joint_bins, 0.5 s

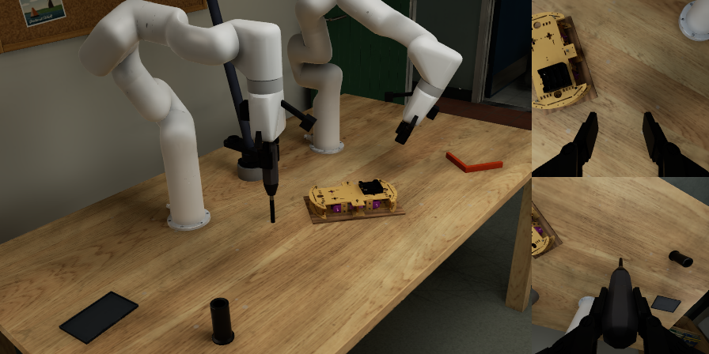R joints 52 -29 -45 120 -20 83 -9, 438 -370 321, -1 0 -100, 38 -92 0, 33. L joints 86 20 -89 125 31 83 11, 412 254 163, -38 -23 -89, -50 87 -1, 60. Camera 1227 -1187 815, -63 64 -44, 73 68 -6

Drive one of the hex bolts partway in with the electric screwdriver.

131 131 173 147 148 118 211 0 99 116 111 122 96 138 99 171
